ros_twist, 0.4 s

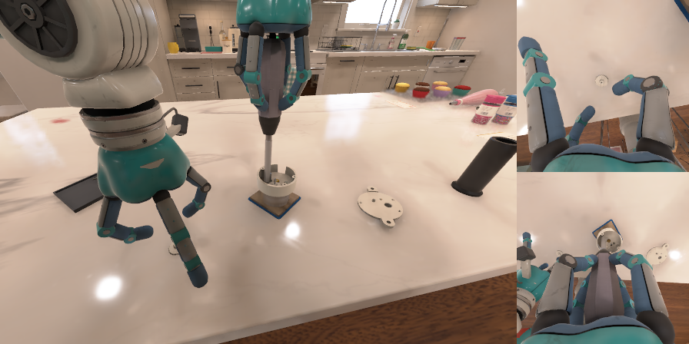R 435 -46 188, 1 1 -100, -58 -82 -1, 25, tips 0 -18 122, 20 0 123, 0 20 122, -18 0 122. L 338 97 54, 0 1 -100, 57 -82 -1, 38, tips 0 26 111, 93 0 111, 0 -25 111, -96 0 108. Base. Head -5 35. Camera 165 -7 255, 82 -7 -57, -8 -100 0

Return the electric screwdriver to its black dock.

right_twist: {linear: {x: 0.002, y: 0.000, z: 0.027}, angular: {x: 0.00, y: 0.00, z: 0.00}}
right_gripper: {position: 0.010}
right_thumb: {thumb_x: 0.000, thumb_y: 0.000, thumb_z: 0.000}
right_index: {index_x: 0.000, index_y: 0.000, index_z: -0.002}
right_middle: {middle_x: 0.000, middle_y: 0.000, middle_z: -0.002}
right_ring: {ring_x: 0.000, ring_y: 0.000, ring_z: -0.002}
left_twist: {linear: {x: 0.000, y: 0.000, z: 0.001}, angular: {x: 0.00, y: 0.00, z: 0.00}}
left_gripper: {position: 0.037}
left_thumb: {thumb_x: 0.000, thumb_y: 0.000, thumb_z: 0.000}
left_index: {index_x: 0.000, index_y: 0.000, index_z: 0.000}
left_middle: {middle_x: 0.000, middle_y: 0.000, middle_z: 0.000}
left_ring: {ring_x: 0.000, ring_y: 0.000, ring_z: 0.000}
cmd_vel: {linear: {x: 0.000, y: 0.000}, angular: {z: 0.000}}
head: {pan: 0.00, tilt: 0.00}
